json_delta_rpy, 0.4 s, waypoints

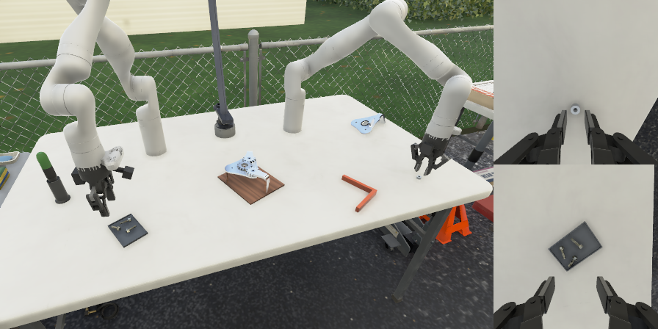R 506 -468 121, 0 0 -100, 98 -17 0, 61. L 575 623 50, 0 0 -100, 95 31 0, 27. Camera 1204 -267 679, -78 24 -58, 30 95 0

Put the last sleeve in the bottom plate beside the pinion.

{"left": {"position": {"x": -0.7, "y": -1.5, "z": -21.2}, "rotation": {"roll": 0.0, "pitch": -0.1, "yaw": 0.0}}}
